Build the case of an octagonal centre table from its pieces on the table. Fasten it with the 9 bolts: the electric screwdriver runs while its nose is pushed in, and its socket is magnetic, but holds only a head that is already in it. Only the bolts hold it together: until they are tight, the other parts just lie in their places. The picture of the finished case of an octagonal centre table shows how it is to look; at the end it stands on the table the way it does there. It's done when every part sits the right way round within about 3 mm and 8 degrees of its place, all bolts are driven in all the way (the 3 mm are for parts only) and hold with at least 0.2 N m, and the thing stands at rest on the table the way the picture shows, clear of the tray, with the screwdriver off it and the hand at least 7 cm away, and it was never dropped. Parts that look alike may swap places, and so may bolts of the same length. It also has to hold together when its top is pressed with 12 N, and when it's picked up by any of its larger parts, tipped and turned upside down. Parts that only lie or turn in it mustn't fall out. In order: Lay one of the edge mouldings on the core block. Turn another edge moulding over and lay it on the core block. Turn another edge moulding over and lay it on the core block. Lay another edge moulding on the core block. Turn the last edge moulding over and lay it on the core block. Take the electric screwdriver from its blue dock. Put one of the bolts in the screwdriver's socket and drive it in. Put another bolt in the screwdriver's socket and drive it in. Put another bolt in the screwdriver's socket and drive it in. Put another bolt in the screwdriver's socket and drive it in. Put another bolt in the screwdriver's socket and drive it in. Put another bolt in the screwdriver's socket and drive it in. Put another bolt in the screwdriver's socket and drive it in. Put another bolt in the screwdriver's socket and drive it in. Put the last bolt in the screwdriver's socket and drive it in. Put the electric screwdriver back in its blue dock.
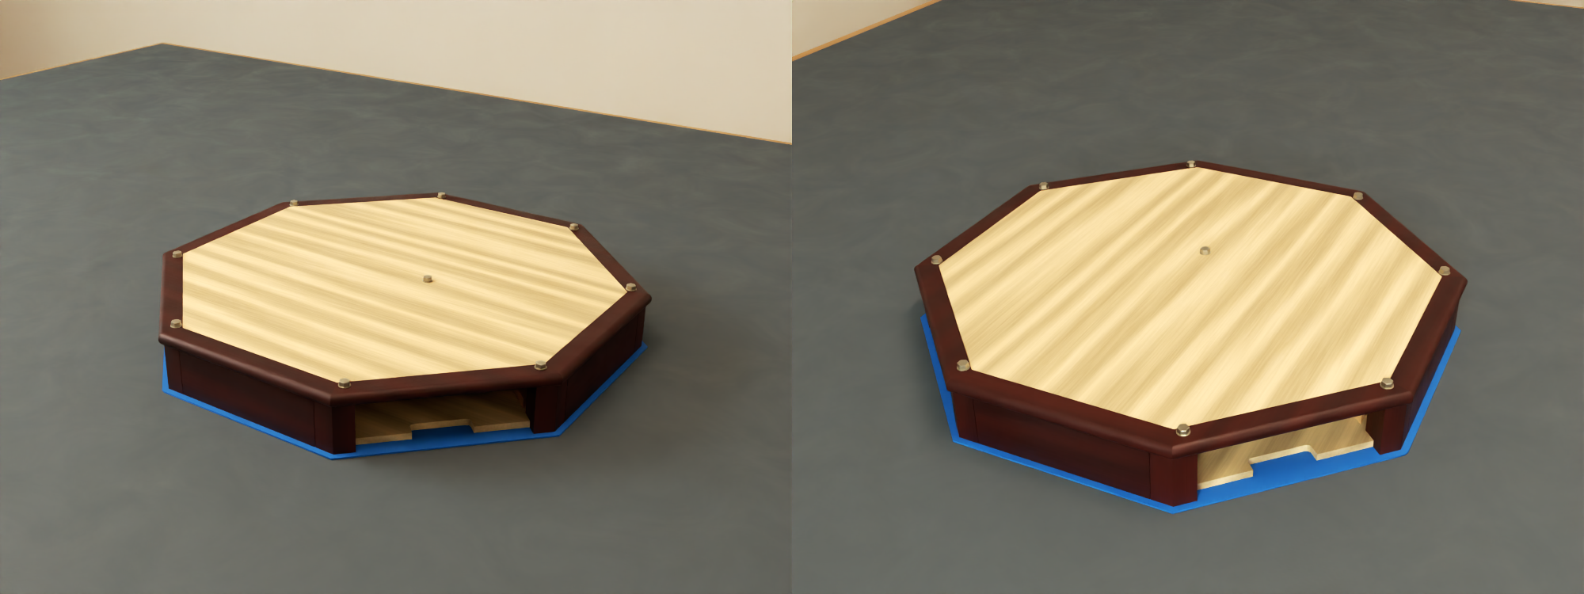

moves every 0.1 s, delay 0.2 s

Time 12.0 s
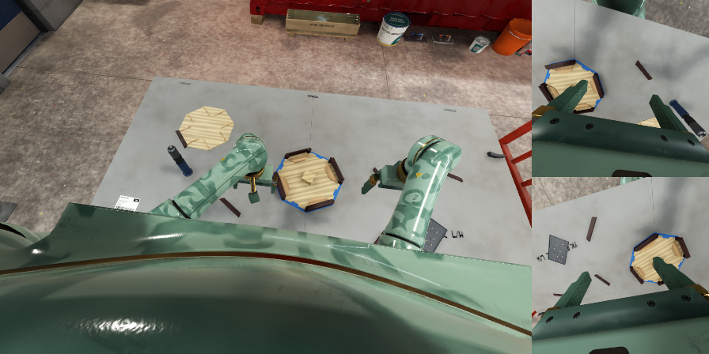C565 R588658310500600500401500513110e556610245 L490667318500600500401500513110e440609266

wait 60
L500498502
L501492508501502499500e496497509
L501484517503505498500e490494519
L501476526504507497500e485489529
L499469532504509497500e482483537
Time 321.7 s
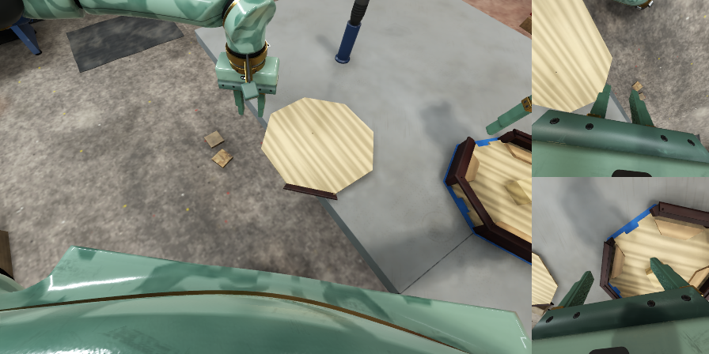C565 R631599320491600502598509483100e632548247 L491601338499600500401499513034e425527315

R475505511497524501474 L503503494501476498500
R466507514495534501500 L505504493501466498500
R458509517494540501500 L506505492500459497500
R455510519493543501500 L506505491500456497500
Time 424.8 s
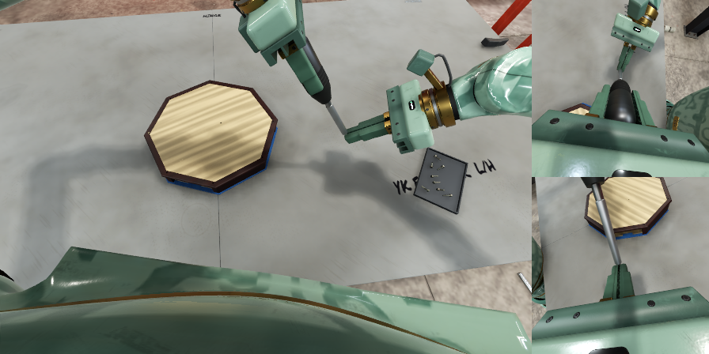C565 R539592315427568509513500599002e628532261 L518560318557582493486501401036e415528313

L500499499514519499500
L500499500504505500500
L499499500495493501500
L499499500492488501500
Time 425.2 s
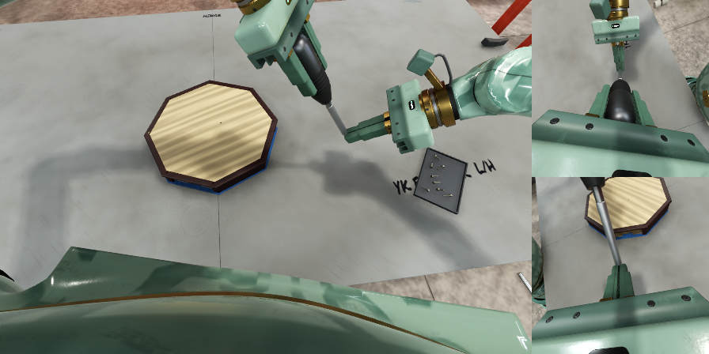C565 R539592315427568509513501599002e628532261 L518561318557582493462519410036e416527313

L500499499493489501500
hold
hold
hold
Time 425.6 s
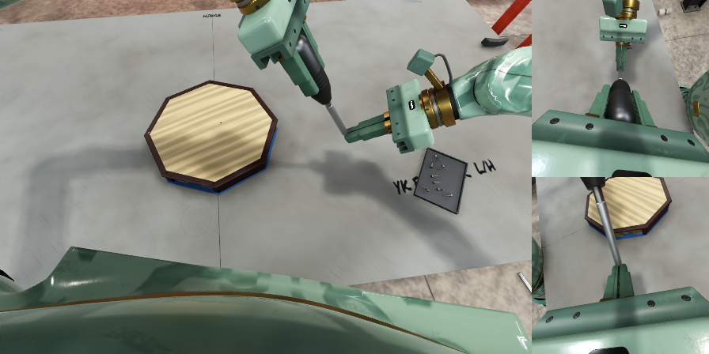C565 R539592315427568509513501599001e628532260 L518561318557582493474509404036e416527313

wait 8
L499498500
hold
L499498500500499501500
hold
hold
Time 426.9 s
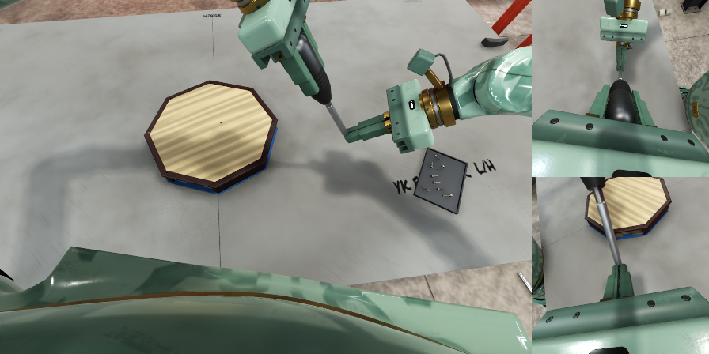C565 R539592315427568509513501599001e628532260 L518560318557582493474509404036e416527313

L499499499501500500500
hold
hold
hold
hold
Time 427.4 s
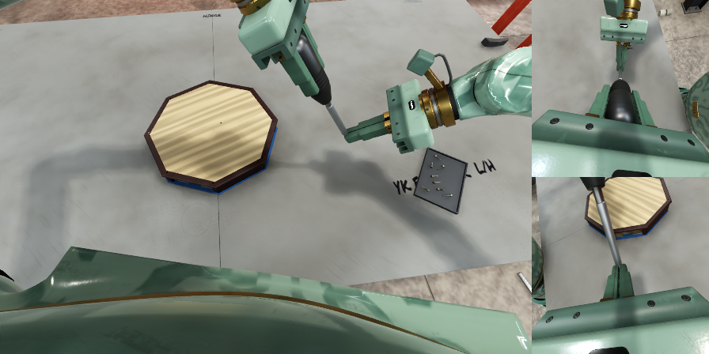C565 R539592315427568509513501599001e628532260 L518561318557582493474509404036e416527313

hold
R499499500500500500514
R499499500500500500510
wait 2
R500499499
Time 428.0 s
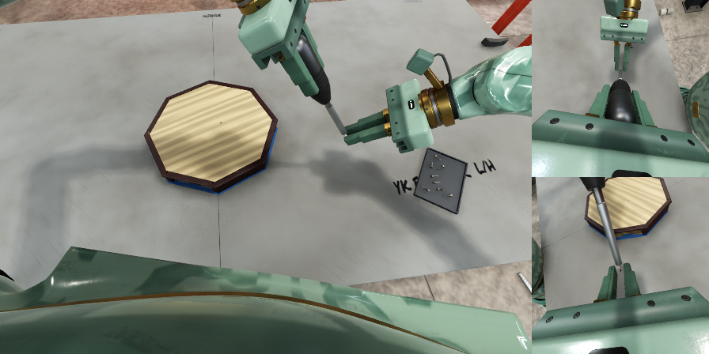C565 R539592315427568509513501599011e627532261 L518561318557582493475510404036e416527313

R501499499
R503497499
R508493498501499499500
R515492498502497497503 L498498500
R526497498506493493500 L492498503500500502500
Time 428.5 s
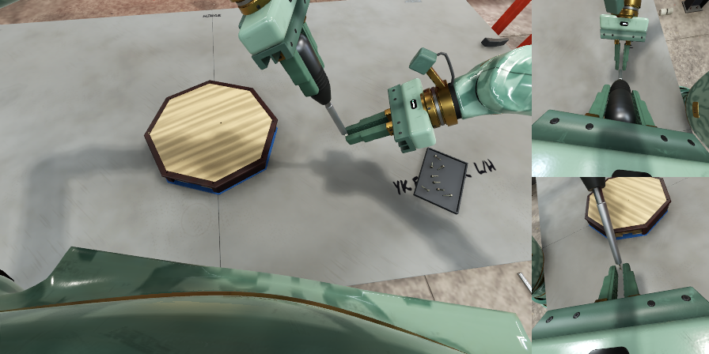C565 R540591315427568509513500599011e628531259 L518561318557582493475510404036e416527313

R536506499509488488495 L484499506501500505500
R541515500512483483500 L477499510501500508500
R544520501513479480500 L472499513501500510500
R546523501513476479500 L469500514502500511500
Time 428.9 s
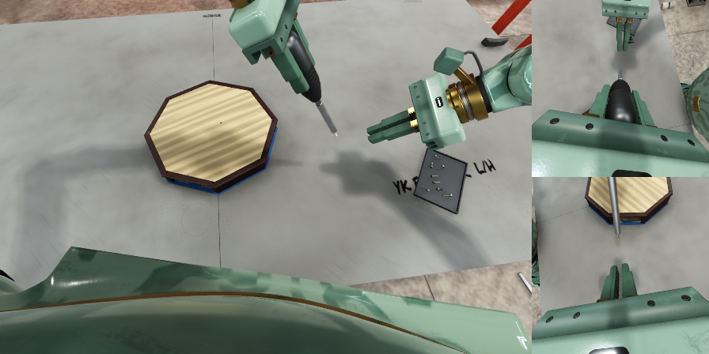C565 R552592315435576508499489599008e630530255 L514561320552585494474509404036e414526312

R547524501512475478500 L467500513502500512500
R549524501510473478500e499498501 L465501514502500513500
R551523501508472477500 L465501515502500513500
R551523500506471478500 L467502515502500512500
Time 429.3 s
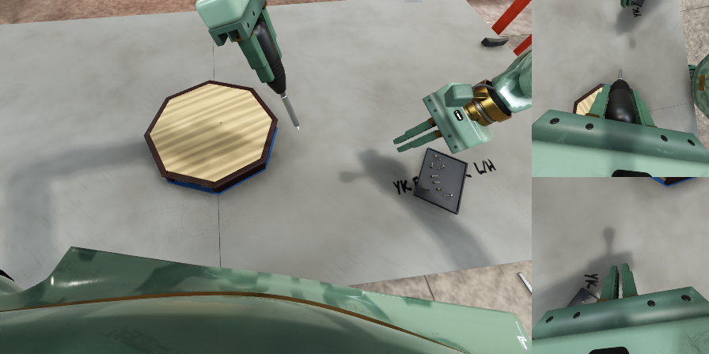C565 R575604316462592504455478586008e631531253 L498562327535594496472506404036e409519309

R548522500504472479500 L468504515501500512500
R545520501502474481500 L468505515502500512500
R538517501501478484500 L467504515502499512500
R524511500500486489500 L467505514502500512500
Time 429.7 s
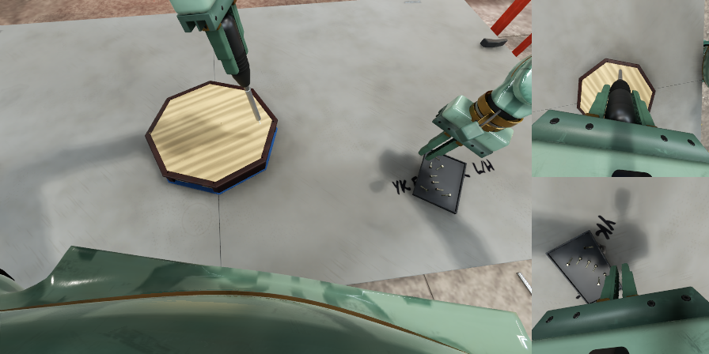C565 R596614317489599501420491559008e631533254 L484564334518598498471503404036e407514307

R511505500500493494500 L471506513502500511500
R504502500 L477508511501500509500
R501500499500499499500 L484509507501500506500
L492507503
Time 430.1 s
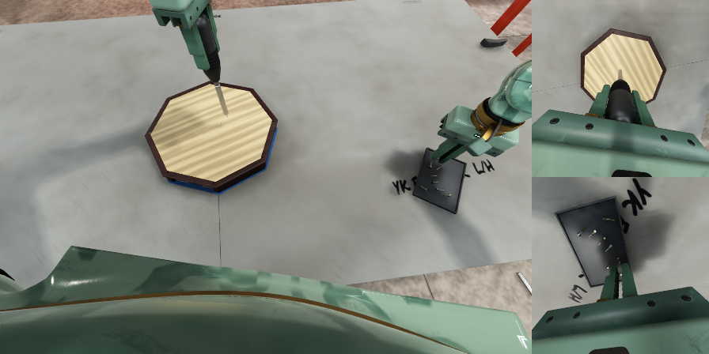C565 R602617317500600500412500547008e630534255 L472568339503600500471501404036e406512306

L498503500
L500500500
hold
L500499499500500501500
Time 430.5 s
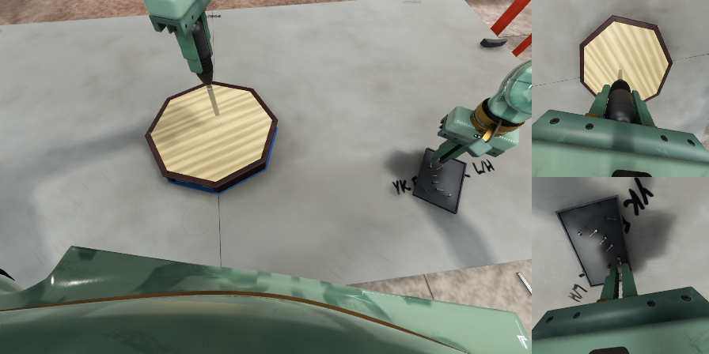C565 R602617317500600500412500547008e630534255 L470570340500600501471501404036e406512306

hold
hold
hold
hold
